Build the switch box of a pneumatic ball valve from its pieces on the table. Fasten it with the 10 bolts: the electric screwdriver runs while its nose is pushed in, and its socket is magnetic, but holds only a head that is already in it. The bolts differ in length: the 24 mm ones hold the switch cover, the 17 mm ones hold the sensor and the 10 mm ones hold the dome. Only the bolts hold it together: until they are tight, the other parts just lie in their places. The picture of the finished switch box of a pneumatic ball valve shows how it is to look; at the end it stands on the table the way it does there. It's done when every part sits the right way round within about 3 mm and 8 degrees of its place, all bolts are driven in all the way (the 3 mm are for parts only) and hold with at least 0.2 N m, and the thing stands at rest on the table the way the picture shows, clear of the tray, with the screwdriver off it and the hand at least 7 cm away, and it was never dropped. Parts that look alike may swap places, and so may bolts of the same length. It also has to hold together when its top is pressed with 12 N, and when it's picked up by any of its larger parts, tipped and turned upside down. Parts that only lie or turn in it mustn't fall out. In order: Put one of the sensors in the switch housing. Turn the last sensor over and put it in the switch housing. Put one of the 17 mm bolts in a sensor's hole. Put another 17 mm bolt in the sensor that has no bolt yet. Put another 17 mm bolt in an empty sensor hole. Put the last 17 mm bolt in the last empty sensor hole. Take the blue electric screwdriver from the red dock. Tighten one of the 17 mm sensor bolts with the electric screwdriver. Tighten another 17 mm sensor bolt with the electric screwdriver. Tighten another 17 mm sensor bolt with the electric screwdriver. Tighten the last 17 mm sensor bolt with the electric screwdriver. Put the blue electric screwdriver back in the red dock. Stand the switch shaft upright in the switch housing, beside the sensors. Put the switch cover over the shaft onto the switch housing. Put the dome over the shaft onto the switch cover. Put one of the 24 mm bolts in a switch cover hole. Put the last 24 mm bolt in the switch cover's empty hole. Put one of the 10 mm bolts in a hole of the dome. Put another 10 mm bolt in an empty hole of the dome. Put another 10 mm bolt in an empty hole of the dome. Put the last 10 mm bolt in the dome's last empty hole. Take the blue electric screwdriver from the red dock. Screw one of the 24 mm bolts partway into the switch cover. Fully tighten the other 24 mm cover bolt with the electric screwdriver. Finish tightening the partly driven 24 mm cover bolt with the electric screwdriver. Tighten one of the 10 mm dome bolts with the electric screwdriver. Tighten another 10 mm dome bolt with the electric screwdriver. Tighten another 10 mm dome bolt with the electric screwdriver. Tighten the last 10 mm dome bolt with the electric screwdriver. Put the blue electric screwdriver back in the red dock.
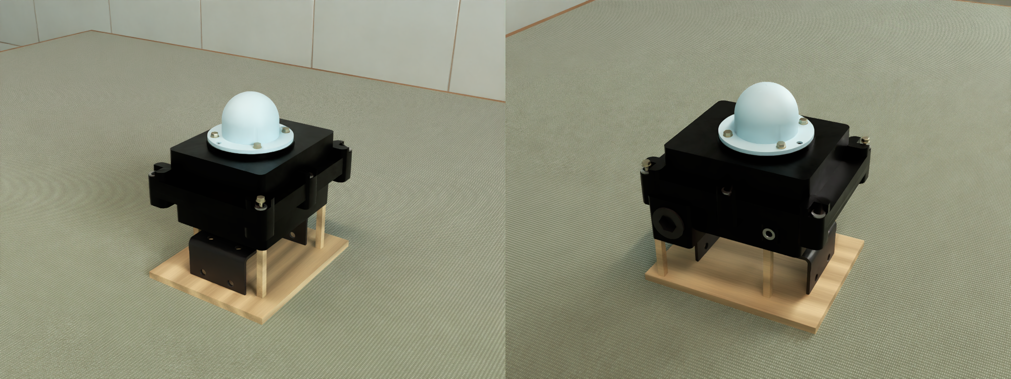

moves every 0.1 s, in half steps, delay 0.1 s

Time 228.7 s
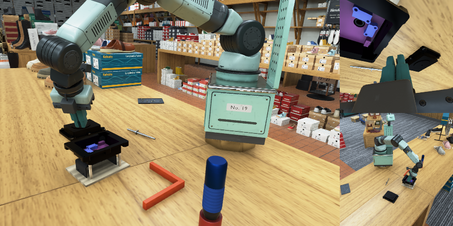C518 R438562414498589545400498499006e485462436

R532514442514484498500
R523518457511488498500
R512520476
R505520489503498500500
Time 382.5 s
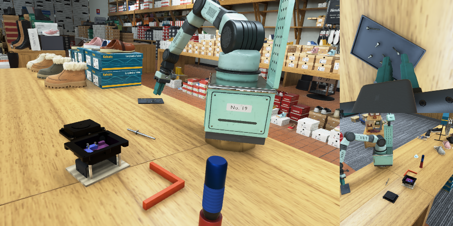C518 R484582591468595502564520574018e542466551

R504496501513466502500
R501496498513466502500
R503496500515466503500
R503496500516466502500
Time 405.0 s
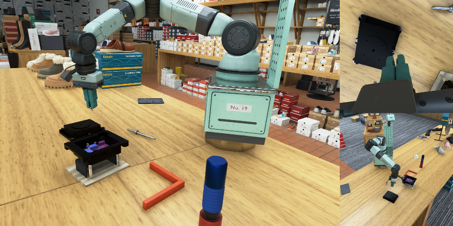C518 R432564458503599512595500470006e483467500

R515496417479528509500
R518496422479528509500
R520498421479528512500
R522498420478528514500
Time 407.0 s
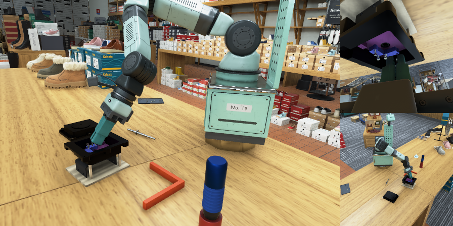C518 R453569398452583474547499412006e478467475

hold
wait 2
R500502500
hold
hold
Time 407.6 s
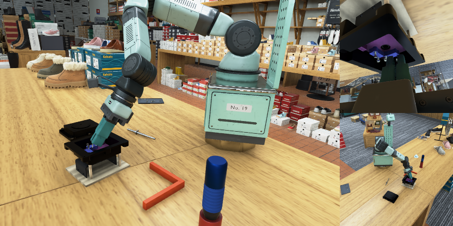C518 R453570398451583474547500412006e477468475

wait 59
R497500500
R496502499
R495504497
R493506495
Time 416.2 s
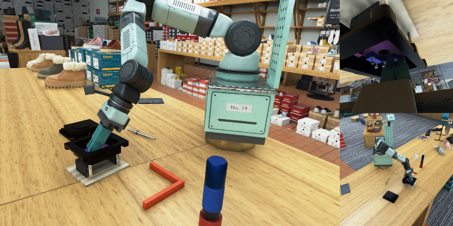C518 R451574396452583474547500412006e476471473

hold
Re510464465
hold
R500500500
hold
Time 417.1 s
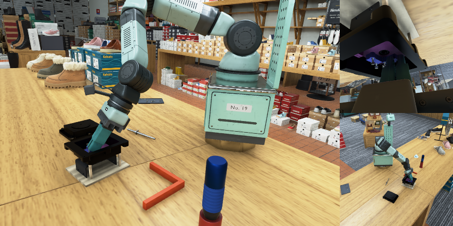C518 R451574396452584474547500412006e477467469

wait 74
R500500500500500500505
hold
hold
hold
hold
R500498500
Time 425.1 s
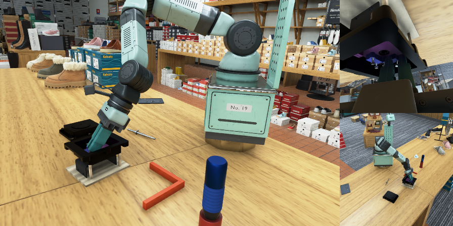C518 R451574396452584474547500412011e477467469

R502494501
R503488502
R507480505
R510470500502498501500
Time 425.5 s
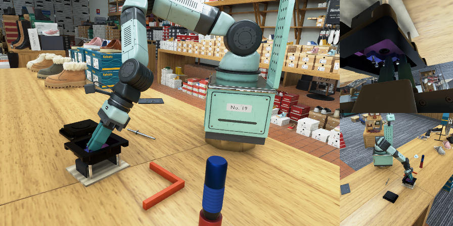C518 R451573397451583474547500412011e478466469

R512464496502494501505
R512464486500486503500
R513470478500480503500
R518474468502472504500
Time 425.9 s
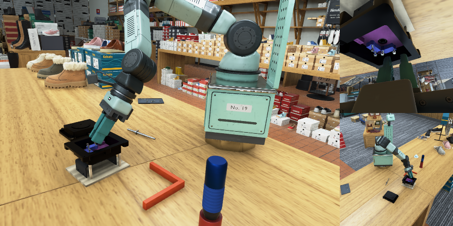C518 R453566396452583472551501414016e481459470

R519478462504466505503
R519482462504464505500
R521484461503464507503
R521486461503464507500
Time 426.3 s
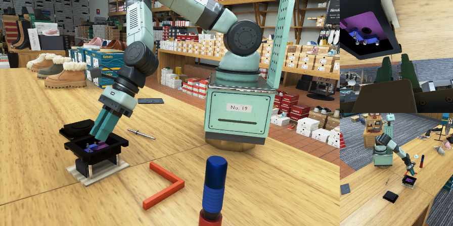C518 R457561388457582463569505428019e483454467

R523484460504462505503
R522484462504462505500
R524484463504464505500
R527486463504464505500
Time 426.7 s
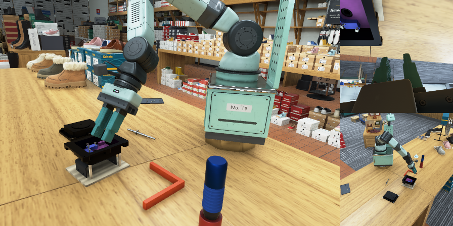C518 R462558380464581454586510450025e485450463

R527484463504464505505
R527484463504464505500
R528484464505464503503
R531486463505462503500
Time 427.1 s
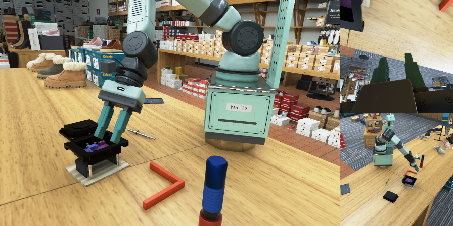C518 R467555373473581449595514471030e489445456

R530484465504462505503
R530484468505464506500
R532484469507464505503
R532484469505464503500
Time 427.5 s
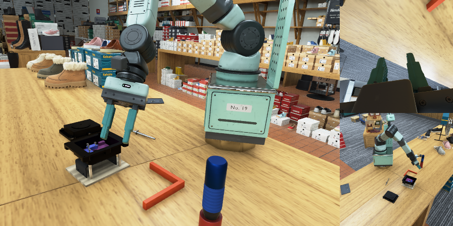C518 R475551365486583446598519502036e496439447

R531486470505464503503
R532484469507464505500
R534484470507464505503
R535486471507462505500
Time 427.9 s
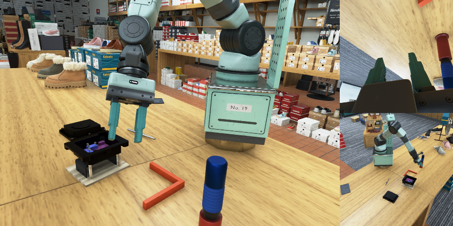C518 R481548358497585447593521529042e505435436

R535486471507462505500
R534486473507464505500
R536486474507464505505
R535486476507464505500
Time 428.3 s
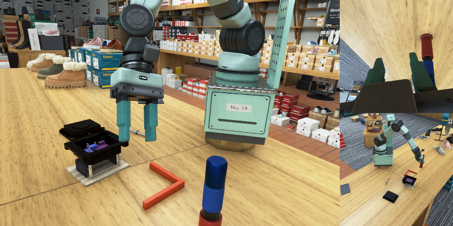C518 R489545352508587452581522555045e511433428

R536486474507464505503
R535486476507464505500
R537486475507464505503
R536486477508464506500
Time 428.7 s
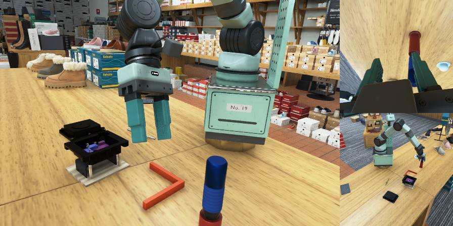C518 R497542347517590460563522575053e516433423

R538486478509464504500
R539486479509464504500
R537486479509464504505
R537486479509464504500
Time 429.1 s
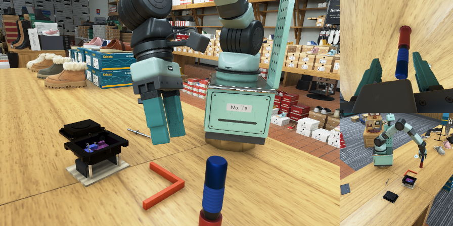C518 R505539343523593471540518590056e520434417

R537486482510464507503
R540486482510464507500
R537486482511466505503
R539486483511466505500
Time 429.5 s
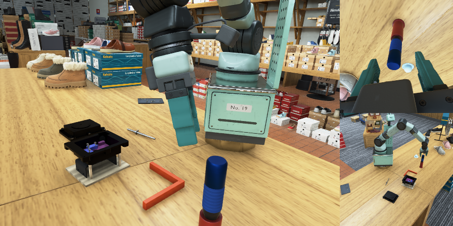C518 R513536339525596484514513598064e525436412

R539486483511466505500
R536490484511468505500
R529496486511474505503
R521502491507480505500
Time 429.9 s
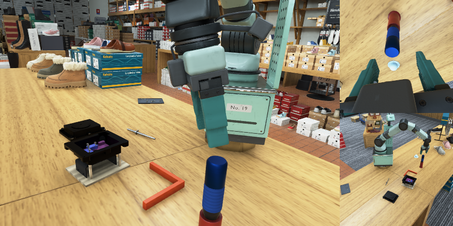C518 R520533335523597498489505599067e529439406

R513506495505486503500
R510510497
R504510498
hold
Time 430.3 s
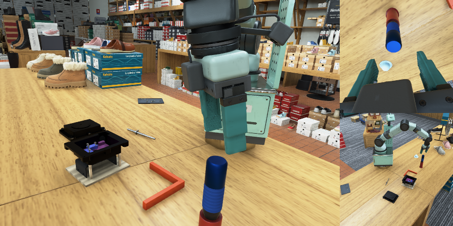C518 R524534334520598505478500598070e532441402

hold
hold
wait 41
R500502500500500500497
R500506500
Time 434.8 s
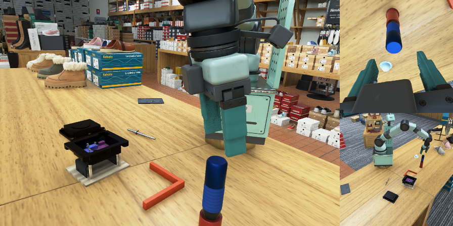C518 R524535334520598504478500598070e532442402

R501510498500500500490
R500514497500500500494
R500522497500500500495
R501528498
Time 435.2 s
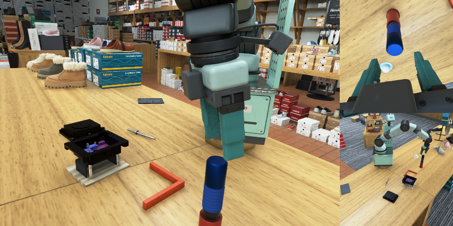C518 R524537334520598504478500598061e531443402

R501534498500498500491
R501536498
R501540498500500500500
R500538500
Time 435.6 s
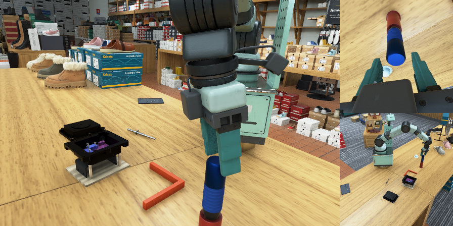C518 R524545333520598505477500597052e530446399

R500534500
R500530500
R500524500
R500518500
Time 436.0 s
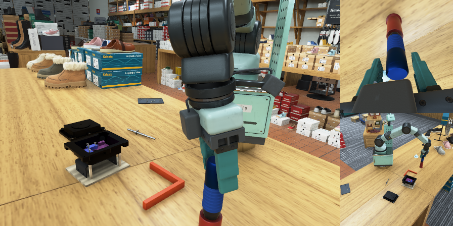C518 R524551333520598505478500598052e529450397

R500514500
R498508499
R500506500
R500502500
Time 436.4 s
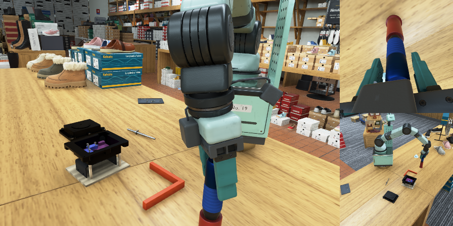C518 R524554333520598505478500597052e529451396

R500502500
R500500500500500500460
R500500500500500500460
R500500500500500500460
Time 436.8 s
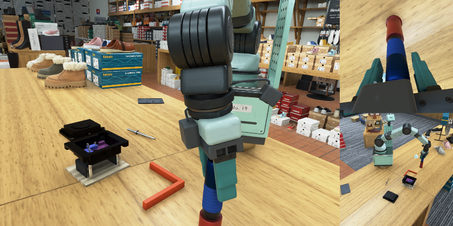C518 R524554333520598505478500597052e529452396

R500500500500500500460
R501500498500500500490
R501500498500500500490
R501500498498500499490
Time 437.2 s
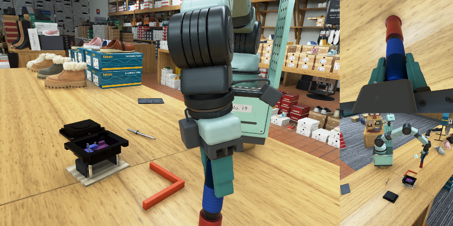C518 R524554333520598505478499598034e529452396

hold
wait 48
R501496498
R501490498
R501480498
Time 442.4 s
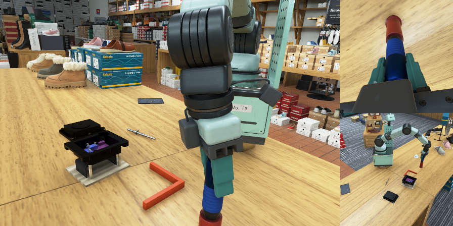C518 R524554333520598505478500598034e529452396

R498470499
R497458500
R500446500
R500432500
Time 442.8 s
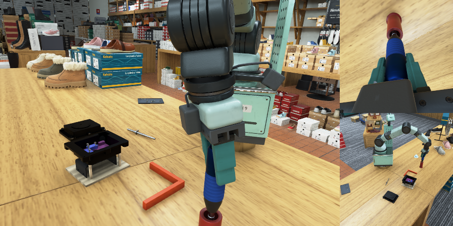C518 R524547333521598504478500597034e529449398

R497426500
R488428504499498502500
R474438509499492502500
R454454516499486502500
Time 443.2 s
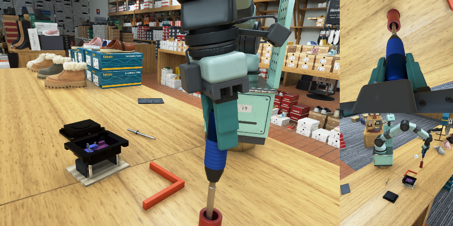C518 R523534333520598504477501597034e531442402

R434472524498482503500
R417488534497478505500
R409496541498474503500
R405500548499472504500
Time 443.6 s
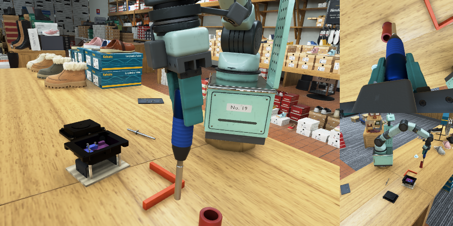C518 R507528340517598505463502593034e526440407

R402502551499472504500
R403502554499472504500
R407502559500472503500
R410502561500472503500
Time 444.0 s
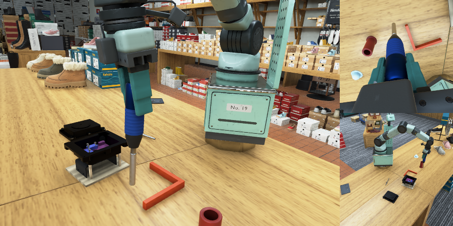C518 R487528350513599508444501583034e517441412

R410502564502472501500
R415500567502472501500
R417500571503472502500
R423502573503472500500
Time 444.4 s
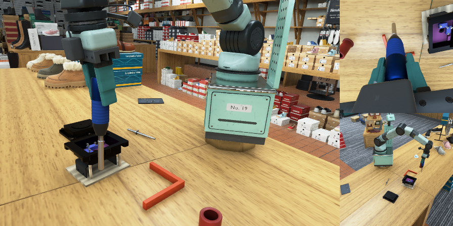C518 R468529364511599511428500570034e509443418

R423502578504472498500
R426502583504472498500
R434502583504472498500
R444506575504476498500
